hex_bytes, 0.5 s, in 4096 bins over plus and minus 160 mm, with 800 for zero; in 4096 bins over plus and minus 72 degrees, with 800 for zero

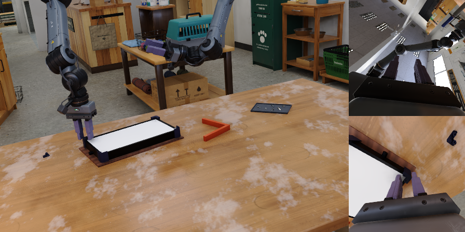R -368 532 1323, 0 100 1, -97 -1 25, 28. L -131 291 1636, -89 -36 -29, 14 38 -92, 42. Base. Camera 583, -3 35 94, 100 10 0

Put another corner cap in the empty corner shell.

7F6814706800800800B448008008008008008008DD800800800
